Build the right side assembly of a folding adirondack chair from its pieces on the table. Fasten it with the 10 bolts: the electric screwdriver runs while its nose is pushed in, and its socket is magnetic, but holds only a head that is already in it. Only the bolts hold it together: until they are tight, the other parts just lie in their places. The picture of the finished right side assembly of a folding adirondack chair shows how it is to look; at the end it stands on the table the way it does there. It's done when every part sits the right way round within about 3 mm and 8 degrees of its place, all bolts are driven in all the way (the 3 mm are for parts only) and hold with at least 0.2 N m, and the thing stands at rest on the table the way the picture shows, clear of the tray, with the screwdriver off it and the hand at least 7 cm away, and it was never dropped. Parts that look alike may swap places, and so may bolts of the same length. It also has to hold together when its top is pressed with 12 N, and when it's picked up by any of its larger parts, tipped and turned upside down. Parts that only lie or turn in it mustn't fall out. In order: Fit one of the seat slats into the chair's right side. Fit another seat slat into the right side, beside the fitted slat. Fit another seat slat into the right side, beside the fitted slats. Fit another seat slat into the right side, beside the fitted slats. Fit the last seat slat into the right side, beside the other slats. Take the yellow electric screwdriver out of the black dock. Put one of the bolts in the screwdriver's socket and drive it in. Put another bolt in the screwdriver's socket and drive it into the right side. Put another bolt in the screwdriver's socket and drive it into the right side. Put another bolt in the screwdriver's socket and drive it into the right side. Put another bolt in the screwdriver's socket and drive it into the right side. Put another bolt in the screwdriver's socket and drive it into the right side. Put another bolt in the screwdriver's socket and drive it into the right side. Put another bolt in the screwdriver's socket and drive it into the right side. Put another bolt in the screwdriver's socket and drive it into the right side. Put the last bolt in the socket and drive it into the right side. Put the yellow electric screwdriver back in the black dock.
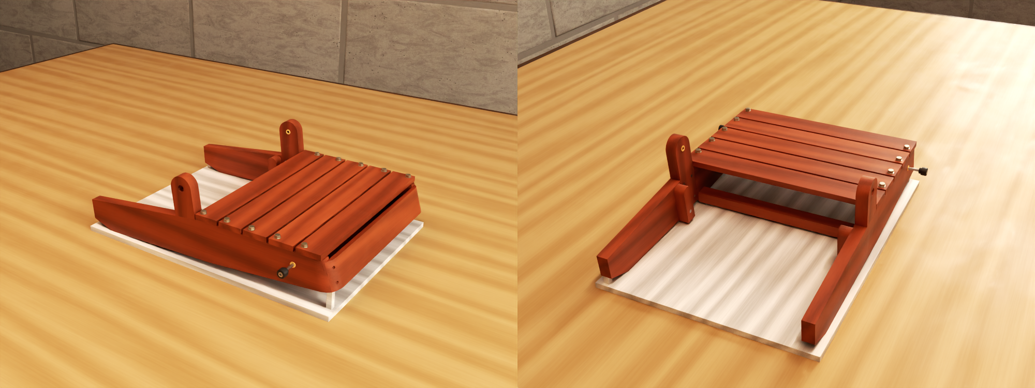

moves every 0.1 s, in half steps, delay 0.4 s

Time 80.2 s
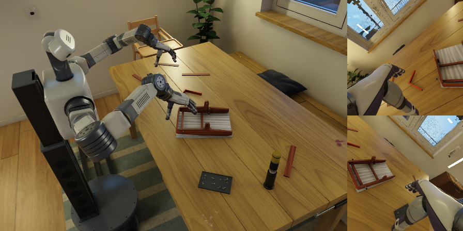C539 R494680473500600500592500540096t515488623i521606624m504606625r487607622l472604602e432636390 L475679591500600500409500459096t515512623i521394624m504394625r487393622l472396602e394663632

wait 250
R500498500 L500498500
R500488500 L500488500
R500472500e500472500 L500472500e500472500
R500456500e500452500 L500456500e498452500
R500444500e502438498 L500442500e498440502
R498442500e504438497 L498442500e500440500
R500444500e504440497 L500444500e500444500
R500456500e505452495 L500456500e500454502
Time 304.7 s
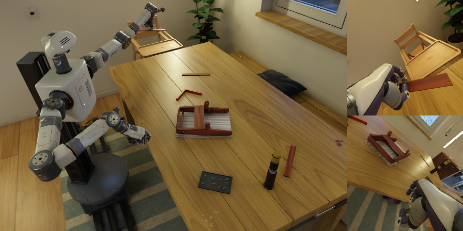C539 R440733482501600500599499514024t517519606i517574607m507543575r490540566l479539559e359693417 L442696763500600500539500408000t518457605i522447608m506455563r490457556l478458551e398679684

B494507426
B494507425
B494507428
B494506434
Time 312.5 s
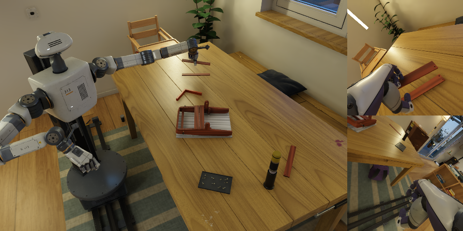C539 R385733446501600499593499464024t517519606i517574607m507543575r490540566l479539559e283693429 L524736689500600500490500401024t516481606i516426608m506456574r490460566l479461560e439700653

hold
hold
hold
hold
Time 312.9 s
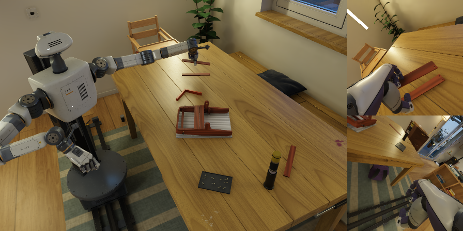C539 R385733446501600499593499464024t517519606i517574607m507543575r490540566l479539559e283693429 L524736689500600500489500401025t516481606i516425608m506456574r490460566l479461560e439700653

hold
L498506500
L498516500
L496534501
L495556505
L493572505e488516510
L493576505
L494564503
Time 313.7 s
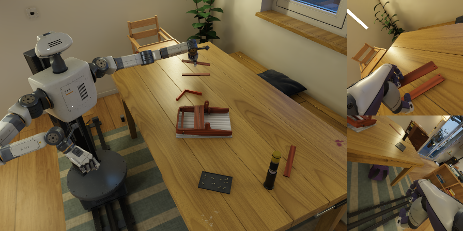C539 R385733446501600499593499464024t517519606i517574607m507543575r490540566l479539559e283693429 L524738689500600500490500401025t516481606i516425608m506456574r490460566l479461560e439700654

L496552501i499501499
L496540499
L498530498
L498522500i499500500
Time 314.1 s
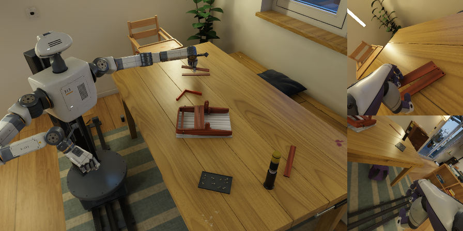C539 R385733446501600499593499464024t517519606i517574607m507543575r490540566l479539559e283693429 L523752690500600500489500401025t517481606i516425608m506456574r490460566l479461560e437704655

L500518500
L500516498i499498502
L500516498i498498503
Li498497504
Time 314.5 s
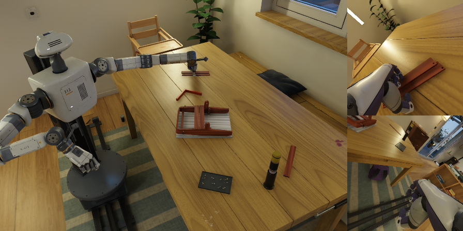C539 R385733446501600499593499464024t517519606i517574607m507543575r490540566l479539559e283693429 L522759690500600500490500401024t517481606i517427606m506456574r490460566l479461560e436707655

L502516498
Li498496505
hold
Li497495505
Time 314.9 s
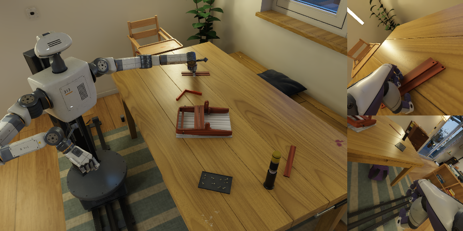C539 R385733445501600499593499464024t517519606i517574607m507543575r490540566l479539559e283693429 L522761691501600500490501401024t517481606i517428605m506456574r490460566l479461560e436708655

Li497494505
Li497494505
Li498497503
L500516498
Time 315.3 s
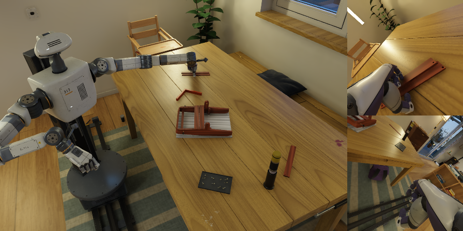C539 R385733445501600499593499464024t517519606i517574607m507543575r490540566l479539559e283693429 L522761691501600501490501401024t516481606i517428606m506456574r490460566l479461560e436708654

hold
hold
hold
hold
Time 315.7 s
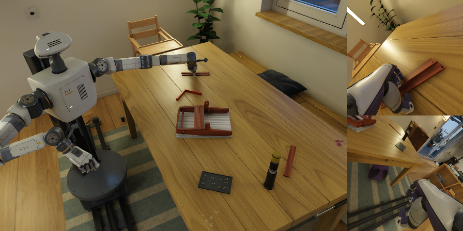C539 R385733445501600500593499464024t517519606i517574607m507543575r490540566l479539559e283693429 L522761690501600501490501401025t517481606i516425608m506456574r490460566l479461560e436708654

hold
hold
hold
hold
hold
Li499498503
hold
hold
hold
Li499498503
hold
hold
hold
hold
hold
Li499499502
hold
hold
hold
hold
hold
hold
hold
hold
Li499498503
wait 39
Li499499502
L500514498
L500512498
L500510498
L500506498
L500504498
L500502498i499499502
L500500498
L500498500
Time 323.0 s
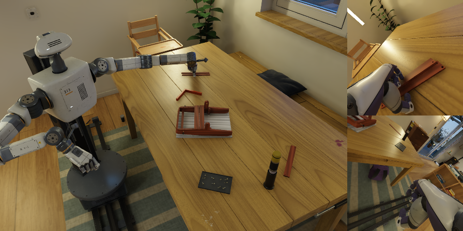C539 R385733445501600499593499464024t517519606i517574607m507543575r490540566l479539559e283693429 L522760690501600501489501401025t517481606i516425608m506456574r490460566l479461560e436708654

L500496500
L500494500i500501500
L500490500i500501499
L500488500i501501498
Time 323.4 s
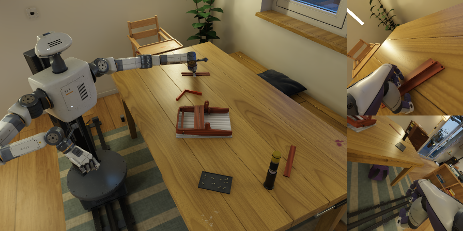C539 R385733446501600499593499464024t517519606i517574607m507543575r490540566l479539559e283693429 L522760690500600501489501401026t517481606i516424609m506456574r490460566l479461560e436707655

L500488500
L500490500i500500499
L500492500
L500492500
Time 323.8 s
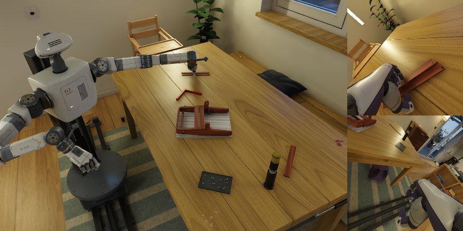C539 R385733446501600499593499464024t517519606i517574607m507543575r490540566l479539559e283693429 L522759690500600500489500401025t517481606i516425609m506456574r490460566l479461560e436707655

hold
hold
L500500500
hold
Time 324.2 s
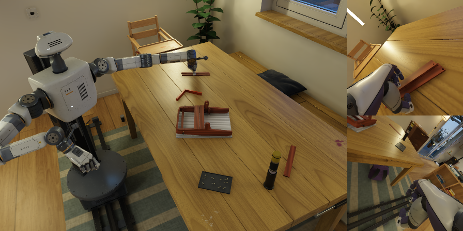C539 R385733446501600499593499464024t517519606i517574607m507543575r490540566l479539559e283693429 L522757690500600500489500401025t517481606i516425608m506456574r490460566l479461560e436706655

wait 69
L500500500498502500500
L498500500496506501500
L498500502494510501500
L496500503494514501500
L498498502494514501500
L498500502494514501500
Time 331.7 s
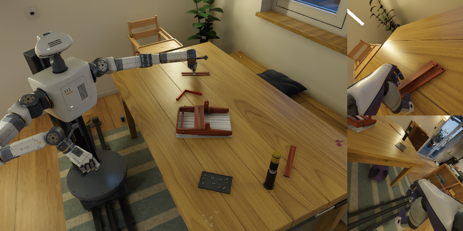C539 R385733446501600499593499464024t517519606i517574607m507543575r490540566l479539559e283693429 L522756690500600499489499401025t517481606i516425608m506456574r490460566l479461560e436706655

L498500502492514501500
L498500502492514501500
L498500502494514501500
L500502500496510501500
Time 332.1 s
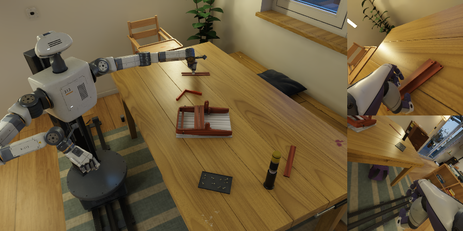C539 R385733446501600499593499464024t517519606i517574607m507543575r490540566l479539559e283693429 L521756690499600495480495402025t516481606i516425608m506456574r490460566l479461560e434704658

L498506500498506500500
L498510500498502500500
L498510502
L500508500
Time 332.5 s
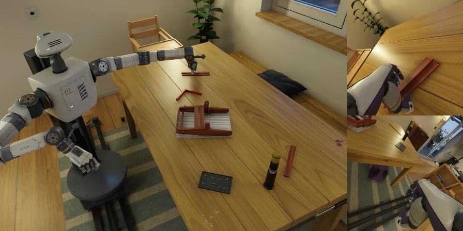C539 R385733446501600499593499464024t517519606i517574607m507543575r490540566l479539559e283693429 L521756691498600491471491405025t517481606i516425608m506456574r490460566l479461560e432703661

L502506498
hold
L500502500
hold
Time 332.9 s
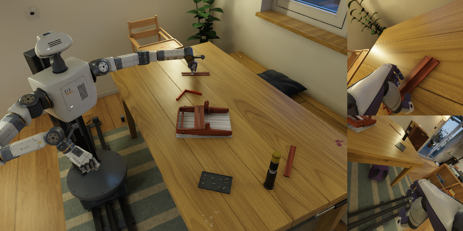C539 R385733446501600499593499464024t517519606i517574607m507543575r490540566l479539559e283693429 L521758691497599490469490405025t517481606i516425608m506456574r490460566l479461560e431703661

hold
hold
hold
hold
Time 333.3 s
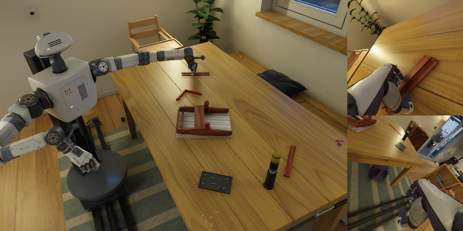C539 R385733446501600499593499464024t517519606i517574607m507543575r490540566l479539559e283693429 L521759690497599490469490405025t516481606i516425608m506456574r490460566l479461560e431703661

hold
hold
hold
hold
hold
L500502500
hold
hold
L500502500
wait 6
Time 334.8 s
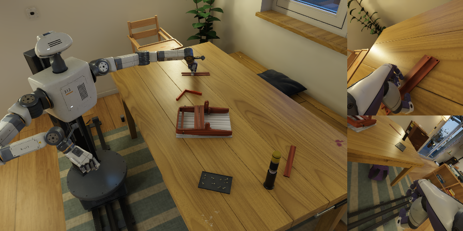C539 R385733446501600499593499464024t517519606i517574607m507543575r490540566l479539559e283693429 L521759691497599490469490405025t516481606i516425608m506456574r490460566l479461560e431704661

L500502500
L500504500
hold
hold
hold
hold
hold
hold
Li500500501
hold
L500504500
L500506498
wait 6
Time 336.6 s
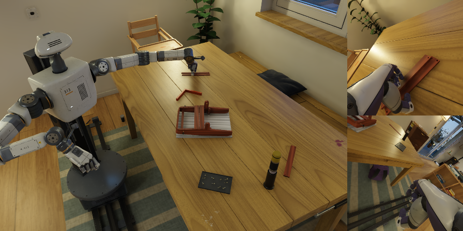C539 R385733446501600499593499464024t517519606i517574607m507543575r490540566l479539559e283693429 L521759691498600491469490405025t516481606i516426608m506456574r490460566l479461560e431704661

hold
hold
hold
hold
hold
hold
hold
hold
hold
hold
hold
Li499500502
hold
hold
hold
hold
hold
hold
hold
Li500500501
hold
hold
Li499500500
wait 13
L500506500
hold
L498506502
L498506502i499500502
L497506505
L495504507i499499502
L495506509
L496506511i499498501
L496504511
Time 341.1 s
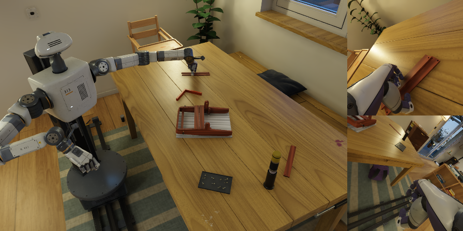C539 R385733446501600499593499464024t517519606i517574607m507543575r490540566l479539559e283693429 L521759691497600491469490405024t516481606i516426607m506456574r490460566l479461560e431704661

L493504509i499497501
L493504509
L495500507i500500499
L493500509e495486507
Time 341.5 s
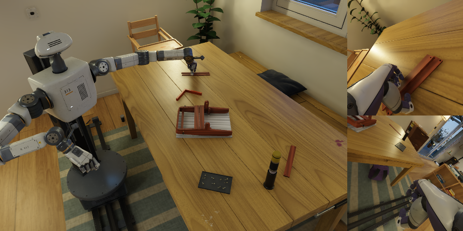C539 R385733446501600499593499464024t517519606i517574607m507543575r490540566l479539559e283693429 L520759692497599490469490405024t516481606i516427608m506456574r490460566l479461560e431703662

L493500509i500501499
L492500512
L492500512
L492498514
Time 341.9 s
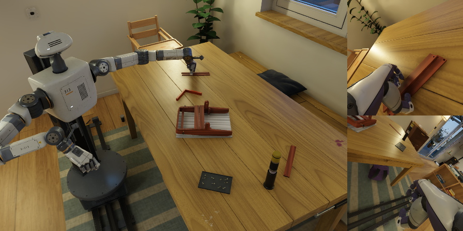C539 R385733446501600499593499464024t517519606i517574607m507543575r490540566l479539559e283693429 L519760694497599490469490405026t517481606i516424609m506456574r490460566l479461560e430702663

L492498514
L492498514
L492500514
L494500513
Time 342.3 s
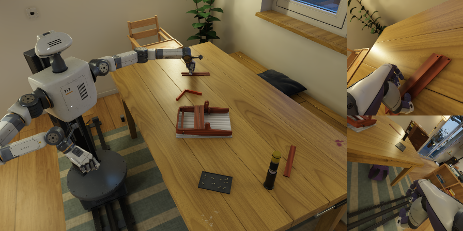C539 R385733446501600499593499464024t517519606i517574607m507543575r490540566l479539559e283692429 L517760696497599490469490405025t517481606i516425608m506456574r490460566l479461560e429700664

L494500513
L494500511
L492500512
L492500512
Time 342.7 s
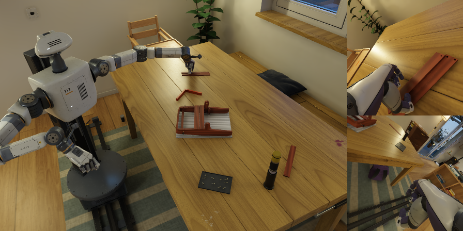C539 R385733446501600499593499464024t517519606i517574607m507543575r490540566l479539559e283692429 L516760699497599490469490405025t517481606i516425608m506456574r490460566l479461560e427698666

L492500512
L492500512e499472504
L492500512
L494498511
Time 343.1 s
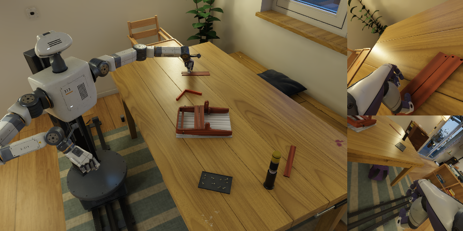C539 R385733446501600499593499464024t517519606i517574607m507543575r490540566l479539559e283692429 L514760701497599490469490405025t517481606i516425608m506456574r490460566l479461560e427696667

L495500509
L497500507
hold
hold
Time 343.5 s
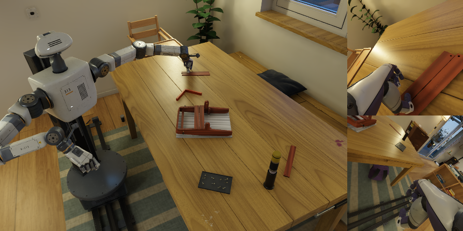C539 R385733446501600499593499464024t517519606i517574607m507543575r490540566l479539559e283693429 L513760704497599490469490405025t517481606i516425608m506456574r490460566l479461560e426691668

hold
hold
hold
hold
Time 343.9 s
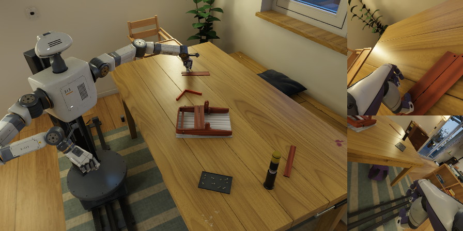C539 R385733446501600499593499464024t517519606i517574607m507543575r490540566l479539559e283693429 L512760705497599490469490405025t517481606i516425608m506456574r490460566l479461560e427689667

hold
L500498500
L500496500
L500492500
L500486498
L500480490
L499476484
L498472476
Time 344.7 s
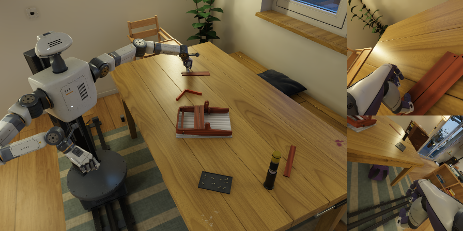C539 R385733446501600499593499464024t517519606i517574607m507543575r490540566l479539559e283693429 L512759705497599490469490405025t517481606i516425608m506456574r490460566l479461560e427688667

L497470470
L497468468
L495468468
L495468468
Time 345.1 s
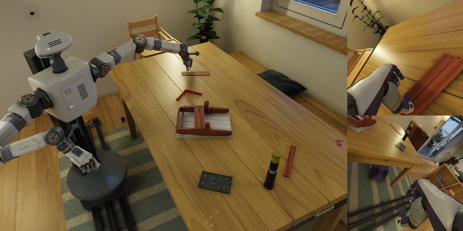C539 R385733446501600499593499464024t517519606i517574607m507543575r490540566l479539559e283693429 L512756703497599490469490405025t517481606i516425608m506456574r490460566l479461560e428680666

L497472470
L498478476
L498486486
hold
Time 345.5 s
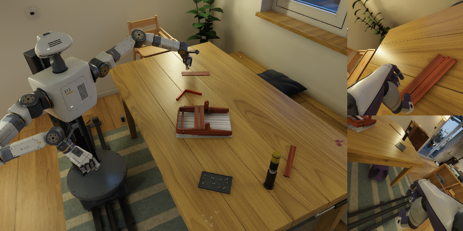C539 R385733446501600499593499464024t517519606i517574607m507543575r490540566l479539559e283693429 L511749696497599490469490405025t517481606i516425608m506456574r490460566l479461560e427671665

L500498498
hold
hold
hold
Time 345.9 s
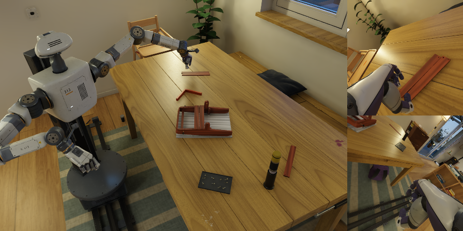C539 R385733446501600499593499464024t517519606i517574607m507543575r490540566l479539559e283693429 L511745692497599490469490405025t517481606i516425608m506456574r490460566l479461560e427665664

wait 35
Lt500499500i500502501
Lt500494497i500507508
Lt501484489i500517516
Lt503479480i500520515l499500500
Lt503483480i501517508
Lt503490485i501514500
Lt502496492
